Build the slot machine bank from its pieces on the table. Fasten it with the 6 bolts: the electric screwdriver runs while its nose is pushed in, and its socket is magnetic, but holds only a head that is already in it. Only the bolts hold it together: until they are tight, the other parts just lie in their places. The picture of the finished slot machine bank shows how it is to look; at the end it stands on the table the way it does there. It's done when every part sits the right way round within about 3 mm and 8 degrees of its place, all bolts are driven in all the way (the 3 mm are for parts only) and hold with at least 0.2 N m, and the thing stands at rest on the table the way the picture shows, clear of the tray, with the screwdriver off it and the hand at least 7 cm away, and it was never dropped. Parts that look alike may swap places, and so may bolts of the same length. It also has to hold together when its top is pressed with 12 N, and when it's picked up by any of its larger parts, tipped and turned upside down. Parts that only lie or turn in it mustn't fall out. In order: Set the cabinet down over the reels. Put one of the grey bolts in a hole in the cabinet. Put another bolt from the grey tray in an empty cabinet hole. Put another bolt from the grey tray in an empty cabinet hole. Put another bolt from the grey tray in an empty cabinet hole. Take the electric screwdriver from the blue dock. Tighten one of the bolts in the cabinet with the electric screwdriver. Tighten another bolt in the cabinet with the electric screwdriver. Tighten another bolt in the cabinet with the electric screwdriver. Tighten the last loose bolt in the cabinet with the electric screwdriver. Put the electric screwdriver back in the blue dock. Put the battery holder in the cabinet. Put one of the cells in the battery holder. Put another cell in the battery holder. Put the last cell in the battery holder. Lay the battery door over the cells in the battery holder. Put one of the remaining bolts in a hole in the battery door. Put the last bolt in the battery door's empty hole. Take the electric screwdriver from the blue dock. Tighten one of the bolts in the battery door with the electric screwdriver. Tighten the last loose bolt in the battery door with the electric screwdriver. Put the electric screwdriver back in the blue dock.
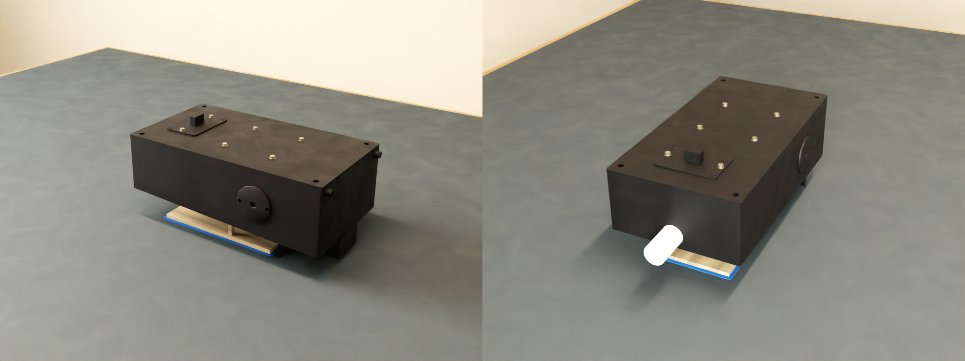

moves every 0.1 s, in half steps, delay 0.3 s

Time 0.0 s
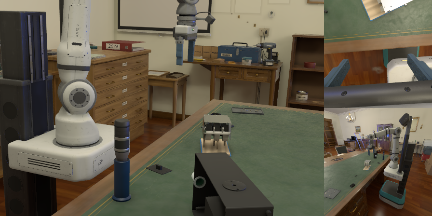C514 R523549600500600501460501408110e436472571

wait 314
B500500501
R499500504 B498500509
R496500517500496500500 B495500522
R487498533500490500500 B492500540
R485500546500486500500 B489500558
R481500552500486500500 B486500574
R477500555500486500500 B485500588
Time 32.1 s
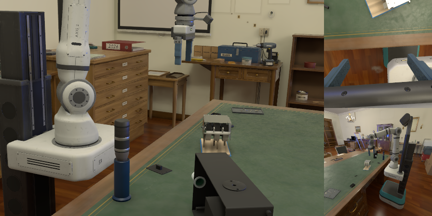C514 R520549605500600501464501407110e435472572

R476500549500486500500 B484500599
R476500539500488500500 B485500606
R481500528500492500500 B484499608
R487498515502494501500 B486499606
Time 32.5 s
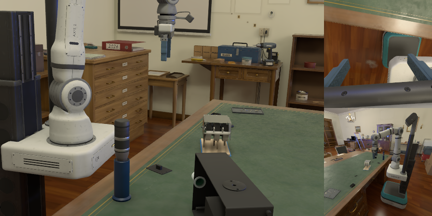C514 R503549631500600500488500401110e431472577

R497500501502498501500 B488499600
R511502491502502501500 B489498589
R521500476500508500500 B490496569
R533498462501512498500 B494498551
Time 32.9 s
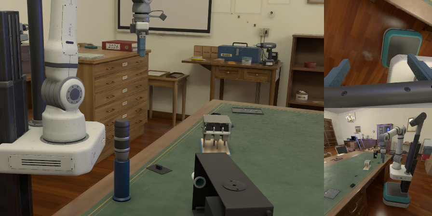C514 R479548655500600500515500401110e424472583

R548504462500516500500 B497497533
R544500457500516500500 B498496524
R533498467500512500500 B499496526
B499496533
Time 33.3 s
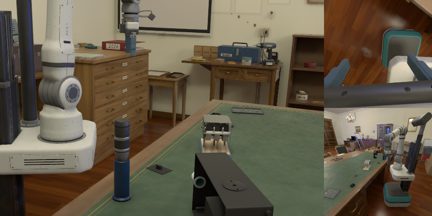C514 R472549660500600500522500402110e419472585

R496500502500498500500 B500496542
R484500513500494500500 B501496553
R476500520498492499500 B501496566
R468500522498490499500 B502497578
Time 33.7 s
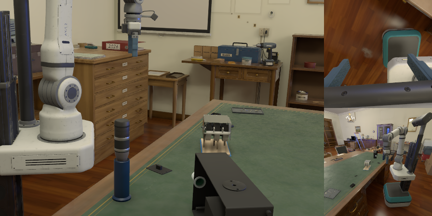C514 R472549658499600501520501402110e418472585

R465500522500488500500 B503497590
R466500521502490501500 B503497600
R467498516502490501500 B503497609
R467500513500490500500 B504498615
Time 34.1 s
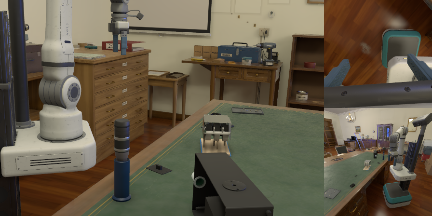C514 R456549670500600500538500408110e417472587

R473502511500492500500 B505498620
R479500505500496500500 B505498624
R482498502500496500500 B507499628
R484502506500496500500 B507498630
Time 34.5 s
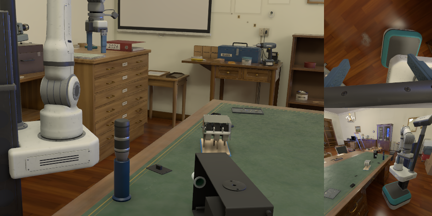C514 R430549682500600500562500422110e416472591

R493500500 B505496626
R502494489 B506498621
R510502507500502500500 B509500614
R520508514497506501500 B505495600
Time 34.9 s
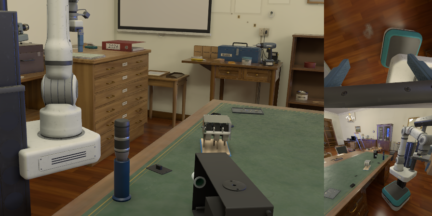C514 R401549686500600500581500442110e413472595

R536494491502508501500 B503495593
R535498505500508500500 B503498582
R531506519498510499500 B501495572
R535496502502510501500 B501495562
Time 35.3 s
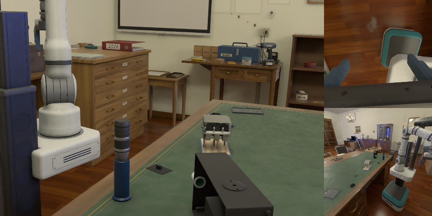C514 R380548683499600500591501460110e409472598

R535498509502510501500 B502497550
R534504518498510499500 B502496538
R540498508500510500500 B502496527
R538500512500510500500 B496496518
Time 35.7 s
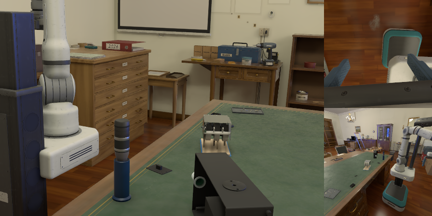C514 R372549683499600500594501466110e408472599

R532500510500510500500 B484496510
R528498502501508498500 B472497501
R527500506501508498500 B463498490
R528500509501508498500 B457499486
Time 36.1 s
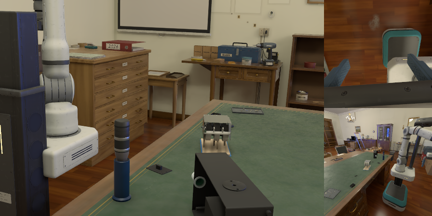C514 R375549683499600500594501465110e407472598

R523498506500508500500 B454500484
R514498505 B455500481
R508500506500502500500 B461501480
R507502505500502500500 B471501480
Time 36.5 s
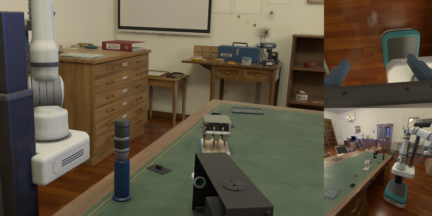C514 R373549669499600500592501460110e402472584

R502502504 B483502482
R495500504
R489500502500498500500
R486500500500496500500
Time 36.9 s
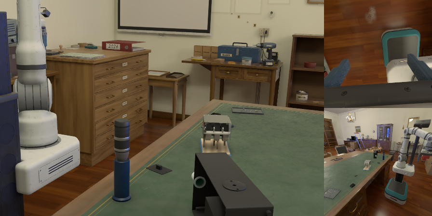C514 R371549656499600500590501456110e396472569

R485500497
R489500498500498500500
R496500499500498500500
R497500501
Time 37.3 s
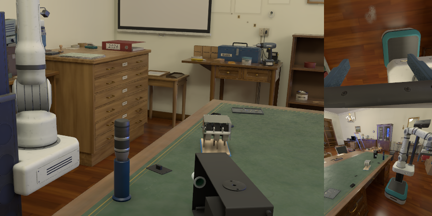C514 R370549656499600500590501457110e396472568

hold
hold
hold
B500500500
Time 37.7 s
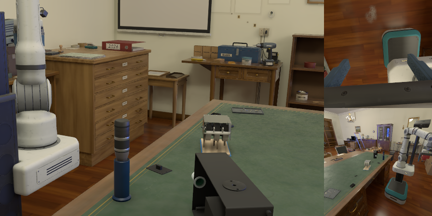C514 R369549656499600500591501458110e396472568

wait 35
R510500492
R524500483
R545500466
R564502452
R580504441498498499500
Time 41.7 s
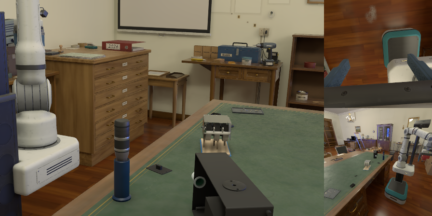C514 R370549655499600500590501457110e396472568

R587508436497498501500
R591508434496496499500
R592508433496496499500
R593506435494496498500
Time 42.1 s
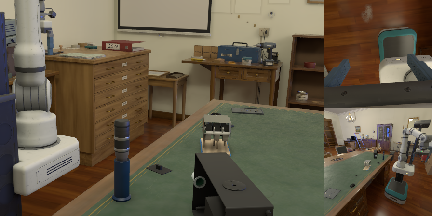C514 R382549645499600500591501458110e398472556

R595504436494494498500
R593502435493492500500
R590500433491492499500
R589498437491492499500
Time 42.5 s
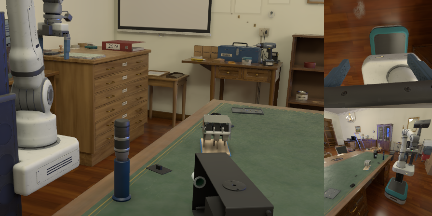C514 R401551631498600497592501460110e396475542

R591496441491492499500
R591500439491492499500
R590504436491492499500
R590506433490492500500
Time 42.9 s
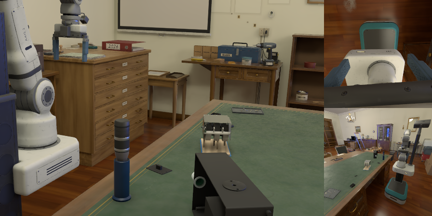C514 R420551617497600493594500466110e386477537

R591504431488492499500
R595504432489492498500
R600506433491492499500
R600506433491492499500
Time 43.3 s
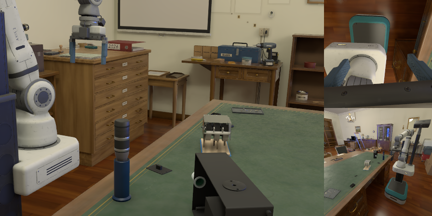C514 R438552603497599487596499471110e378476543

R595504432491492499500
R588504432490492500500
R584506431488492499500
R585506430489490498500
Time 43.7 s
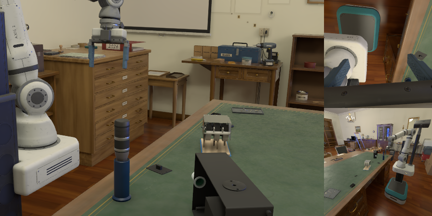C514 R458553588497598482597499477110e380474554

R584504424491490499500
R585504422490492500500
R584506424490492500500
R582506423491492499500
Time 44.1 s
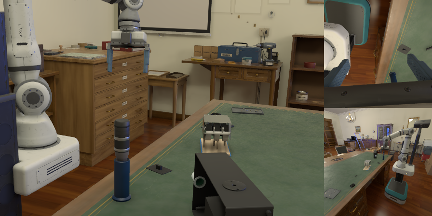C514 R475555573498597475598498483110e390472562

R583504419491492499500
R581504417490492500500
R573506415490492500500
R568508411491492499500
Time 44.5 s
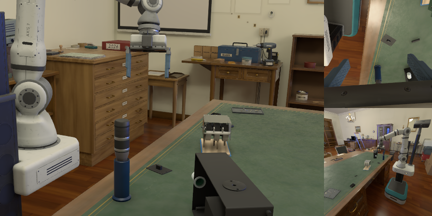C514 R492556556499595470599498489110e404472564

R568508408491492499500
R566508407490490500500
R562508407490490500500
R552506403490492500500
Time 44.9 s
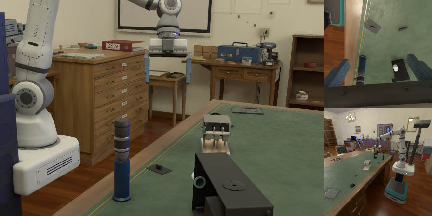C514 R508557535500593464600498495110e421475562

R546506398490492500500
R536506394490492500500
R529506394493492500500
R522508391493492500500
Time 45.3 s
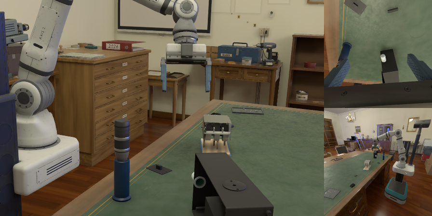C514 R519559517501591459600499500110e430478558

R515512389493494500500
R511514389493494500500
R507512388
R505514390496496499500
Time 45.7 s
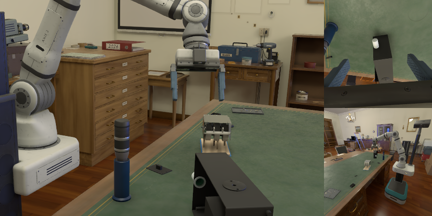C514 R524560495503589455600500506110e437482550

R505520394496496499500
R504526406
R503528417
R505526440
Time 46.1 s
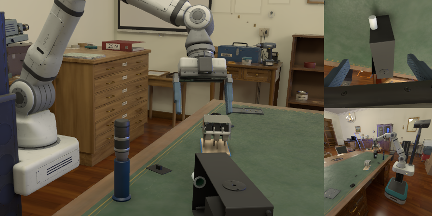C514 R525563471504588452600501509110e442486540

R504524466
R500516486
R501508496
hold
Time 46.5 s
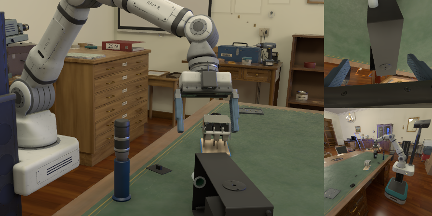C514 R525569453505587451599501510110e447492530

hold
hold
hold
hold
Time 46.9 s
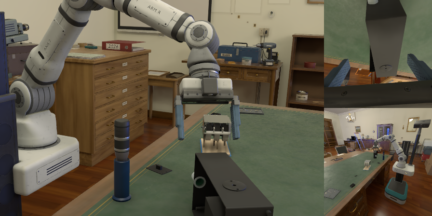C514 R525571452505587451599500510110e448493530

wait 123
R503504492
R508510481
R515522464499500502500
R521534451499498502500
R524544444499496502500
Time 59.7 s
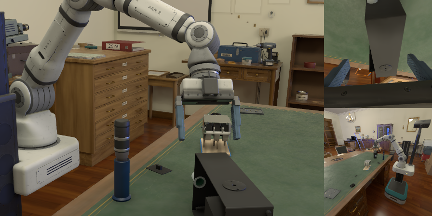C514 R525571451505587451599500510110e448493529

R525546442499496502500
R523544445
R518540452499498502500
R511528464
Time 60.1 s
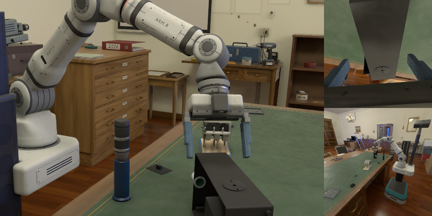C514 R529579440504587451599502512110e454501523

R506518477
R502510487
hold
R499502497
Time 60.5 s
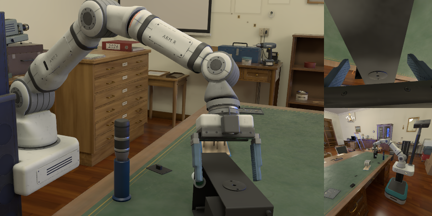C514 R533586431504587451599503513110e459510515

R500500500500500500460
R500500500500500500460
R499500502500500500460
R499500502500500500460
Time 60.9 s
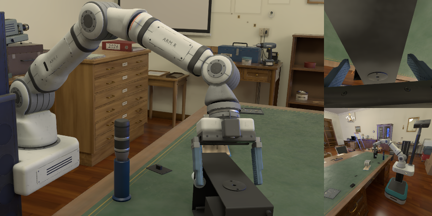C514 R533587429504587450599503513110e460512514

R500500500500500500460
R500500500500500500460
R500500500500500500490
R500500500500500500490
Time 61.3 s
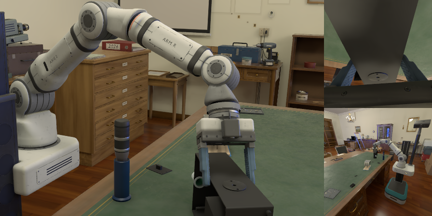C514 R533587430504587450599503513079e460512514

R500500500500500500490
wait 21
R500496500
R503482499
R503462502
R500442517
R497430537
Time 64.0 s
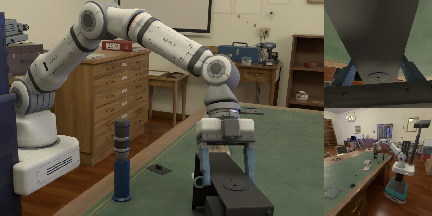C514 R533587430504587451599503513079e460512514

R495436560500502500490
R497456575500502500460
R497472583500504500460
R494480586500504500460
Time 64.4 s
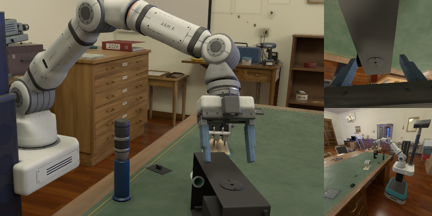C514 R533575435504587450599503513080e457507517

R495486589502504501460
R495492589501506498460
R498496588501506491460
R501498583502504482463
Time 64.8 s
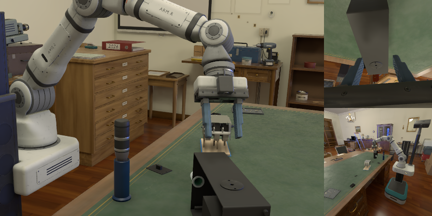C514 R532569452503586450599503511051e453498528

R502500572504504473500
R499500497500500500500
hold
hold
